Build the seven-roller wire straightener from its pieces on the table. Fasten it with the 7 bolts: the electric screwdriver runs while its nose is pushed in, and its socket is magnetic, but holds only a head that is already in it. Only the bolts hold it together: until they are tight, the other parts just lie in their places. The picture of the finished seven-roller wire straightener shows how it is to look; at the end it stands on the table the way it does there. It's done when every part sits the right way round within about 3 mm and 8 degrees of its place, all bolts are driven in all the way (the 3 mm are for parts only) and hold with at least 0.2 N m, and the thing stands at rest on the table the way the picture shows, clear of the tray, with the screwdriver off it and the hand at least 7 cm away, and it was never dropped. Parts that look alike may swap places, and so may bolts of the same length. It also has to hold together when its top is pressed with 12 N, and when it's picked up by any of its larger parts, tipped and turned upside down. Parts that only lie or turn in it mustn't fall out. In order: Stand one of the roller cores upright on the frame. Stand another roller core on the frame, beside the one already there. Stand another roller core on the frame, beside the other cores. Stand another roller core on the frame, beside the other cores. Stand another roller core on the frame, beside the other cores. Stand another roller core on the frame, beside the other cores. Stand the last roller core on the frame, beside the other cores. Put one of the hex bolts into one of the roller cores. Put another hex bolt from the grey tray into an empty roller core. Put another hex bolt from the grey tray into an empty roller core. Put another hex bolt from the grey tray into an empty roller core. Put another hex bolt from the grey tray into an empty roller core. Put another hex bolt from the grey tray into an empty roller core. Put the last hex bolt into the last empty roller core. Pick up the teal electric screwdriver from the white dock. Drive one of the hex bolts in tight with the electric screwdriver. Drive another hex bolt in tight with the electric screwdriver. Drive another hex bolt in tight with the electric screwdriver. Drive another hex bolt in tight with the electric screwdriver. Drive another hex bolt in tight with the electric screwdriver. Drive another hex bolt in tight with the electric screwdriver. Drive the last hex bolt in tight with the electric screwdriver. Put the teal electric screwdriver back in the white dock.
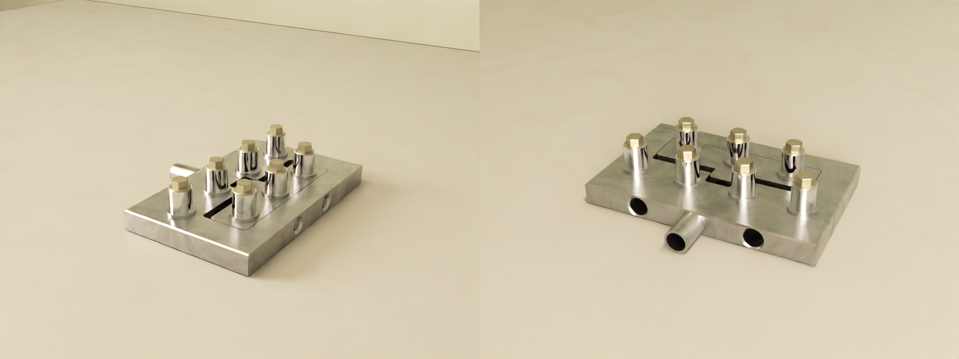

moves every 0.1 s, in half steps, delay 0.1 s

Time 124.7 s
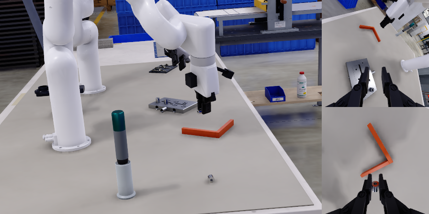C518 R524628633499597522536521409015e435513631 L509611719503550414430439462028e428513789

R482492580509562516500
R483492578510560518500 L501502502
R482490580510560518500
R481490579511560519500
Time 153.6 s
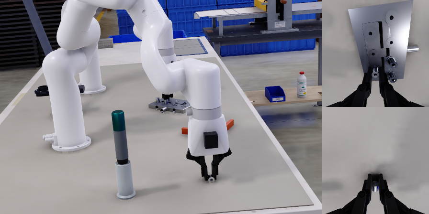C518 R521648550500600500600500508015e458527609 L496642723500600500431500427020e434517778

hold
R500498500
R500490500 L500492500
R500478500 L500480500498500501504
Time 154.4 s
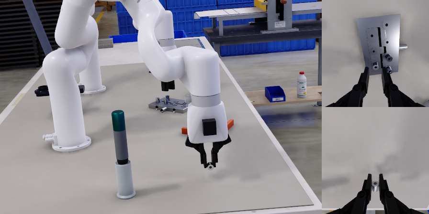C518 R521639554501600501600499502016e454524612 L497632723500599489431492428028e429514782

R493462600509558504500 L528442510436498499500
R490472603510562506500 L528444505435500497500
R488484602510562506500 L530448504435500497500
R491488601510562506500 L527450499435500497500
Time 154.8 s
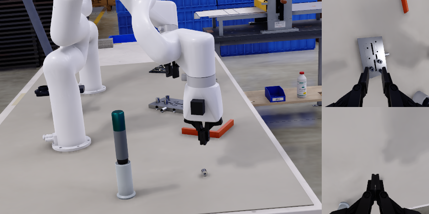C518 R519631577500600508589504455000e443516621 L503619724501581441431458441028e421512790

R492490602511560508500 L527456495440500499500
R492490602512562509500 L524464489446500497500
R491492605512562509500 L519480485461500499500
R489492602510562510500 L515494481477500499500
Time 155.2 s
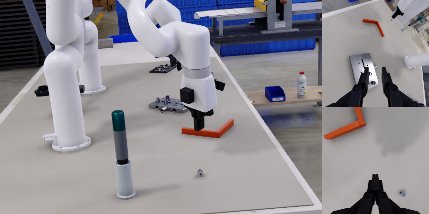C518 R518629596500599515565512425000e437514624 L508612722503556417430442458028e424512791

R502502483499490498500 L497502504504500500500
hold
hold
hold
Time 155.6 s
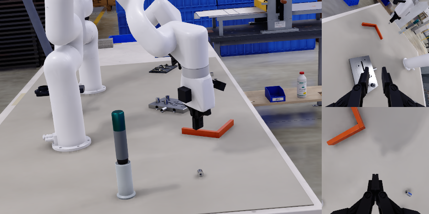C518 R518629597500599516564513424000e436514625 L508612722503556417430442458028e425512791

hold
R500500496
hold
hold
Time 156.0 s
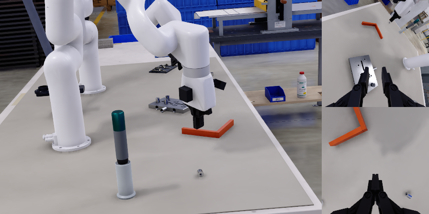C518 R518629596500599516564512424000e436514625 L508612722503556417430442458028e425512791

hold
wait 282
R500500491497492499500
R497502479496482497500
R496504459495466496500
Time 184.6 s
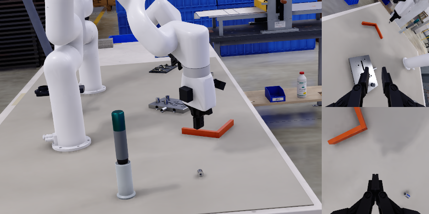C518 R518629595500599515567511427000e436514625 L508612722503556417430442458028e425512791

R493506442492452493528
R494506430491440491500
R490508428490436494500
R490510428490436494500
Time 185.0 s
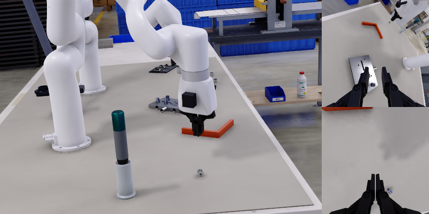C518 R516630583500600509589504455007e438514623 L508612722503556417430442458028e425512791

R493510429490436494500
R495520432489442497500
R493530442490448499500
R494536464495466498500
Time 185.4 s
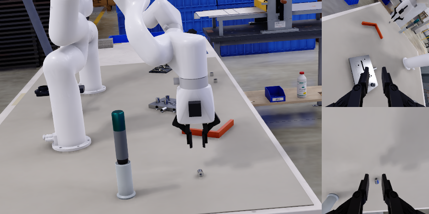C518 R515634568500600502600500498028e442516620 L508612722503556417430442458028e425512791

R498530480497484499500
R501520497
hold
hold
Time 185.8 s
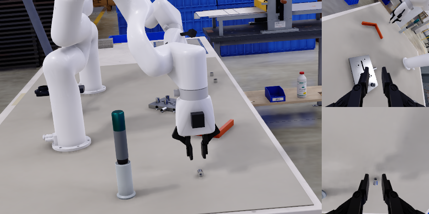C518 R514639565500600500600500510028e446518617 L508612722503556417430442458028e425512791

hold
hold
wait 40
R501504497
R502514487
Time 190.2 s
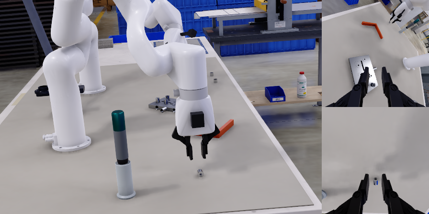C518 R514639565500600500600500509028e446518618 L508612722503556417430442458028e425512791

R504526477
R503536476
R504538482
R501528490499498498500
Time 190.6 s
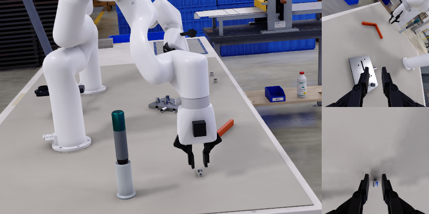C518 R515646560500600500600500509028e451522614 L508612722503556417430442458028e425512791

R502516495499498498472
R499508498
hold
hold
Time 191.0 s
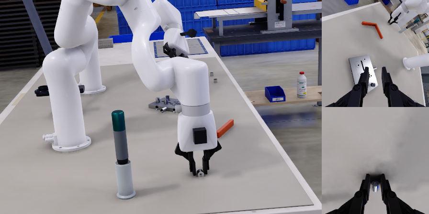C518 R515648560501600500599499510016e453523613 L508612722503556417430442458028e425512791

hold
hold
hold
hold
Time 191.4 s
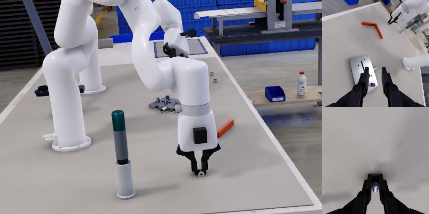C518 R515648560501600500599499510015e453523614 L508612722503556417430442458028e425512791

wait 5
Re488498482
hold
hold
hold
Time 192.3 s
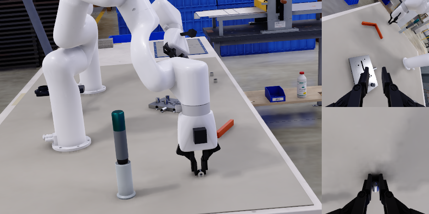C518 R515648560501600500599499510015e451522611 L508612722503556417430442458028e425512791

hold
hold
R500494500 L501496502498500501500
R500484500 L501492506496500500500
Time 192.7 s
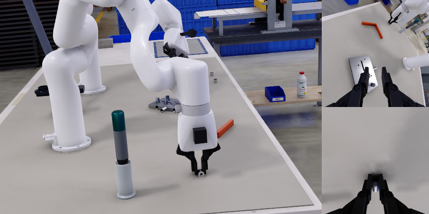C518 R515648560501600500599499510015e451522611 L508611722503556417430441459028e425512791

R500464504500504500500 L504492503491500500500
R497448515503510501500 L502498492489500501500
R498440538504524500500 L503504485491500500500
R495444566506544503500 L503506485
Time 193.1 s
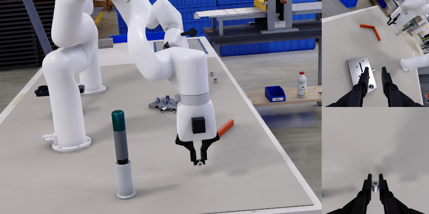C518 R515638563501600501600499501016e445518615 L509611721503550414430439462028e427513791

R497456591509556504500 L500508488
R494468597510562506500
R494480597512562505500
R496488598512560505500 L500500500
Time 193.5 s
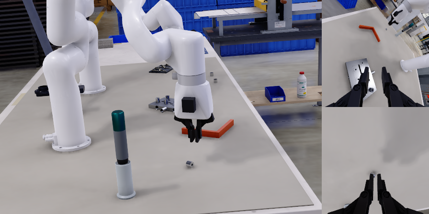C518 R514631580500600506594502465003e438514621 L509612720503550413430439463028e428513790

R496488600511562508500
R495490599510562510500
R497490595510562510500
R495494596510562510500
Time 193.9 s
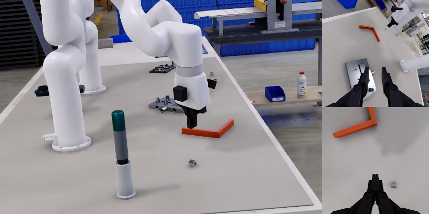C518 R513629603499599515564512424000e430512626 L509612719503550413430439463028e428513790

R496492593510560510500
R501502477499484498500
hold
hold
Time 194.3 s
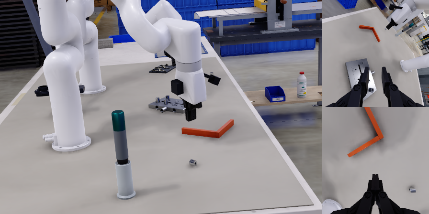C518 R513629604499599516558513420000e429512626 L509612720503550413430439463028e428513790

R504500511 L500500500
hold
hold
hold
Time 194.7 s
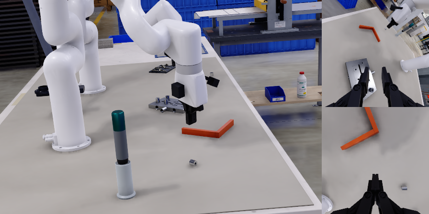C518 R513629605499599516560514421000e429512626 L509612719503550413430439463028e428513790

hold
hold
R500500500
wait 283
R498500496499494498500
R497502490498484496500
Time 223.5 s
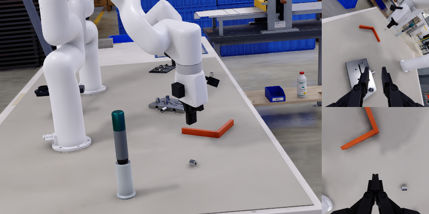C518 R513629605499599516561513422000e429512626 L509612720503550413430439463028e428513790

R495504482497466495500
R493504474496450493500
R490506469495440491500
R489506467495438491528
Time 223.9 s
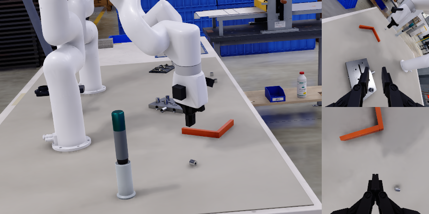C518 R512629601499599514580509441000e429512626 L509612720503550413430439463028e428513790

R488506466493436492500
R490504465493436492500
R490506465493436492500
R490506465494436494500
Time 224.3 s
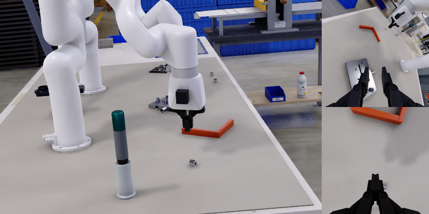C518 R510630595500600510598502478004e429512625 L509612720503550413430439463028e428513790

R491506466493436495500
R490506465493434495500
R489506467494434497500
R490506465495436498500
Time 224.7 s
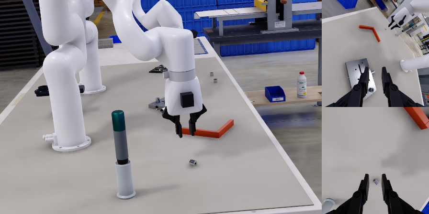C518 R508632588501600505597498525028e429512624 L509612720503550413430439463028e428513790

R492512468495440498500
R490524469495446498500
R492532481497462499500
R498532492497482499500
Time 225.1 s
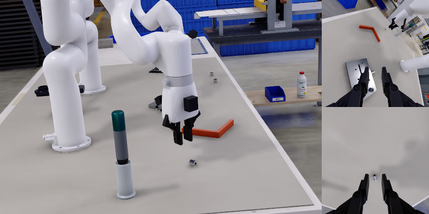C518 R505635581500600502576499564028e431513623 L509612720503550413430439463028e428513790

R499522498497494499500
hold
R502500499
hold
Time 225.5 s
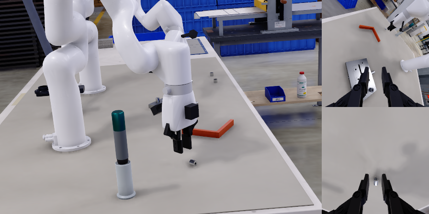C518 R505639579501600500571499571028e434513622 L509612720503550413430439463028e428513790

hold
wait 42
R506510494
R514522488
R515532485
